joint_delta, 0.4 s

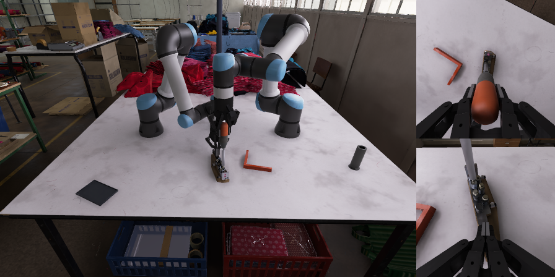R joints 55 26 134 188 125 -133, 348 -10 51, 69 0 -73, -1 -100 0, 0. L joints 32 11 94 105 92 54, 461 14 237, 1 2 -100, 38 -93 -2, 35. Camera 1267 -17 686, -85 -3 -52, -3 100 -1

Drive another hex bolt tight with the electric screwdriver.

R498507500503495498500 L500497502499500500491
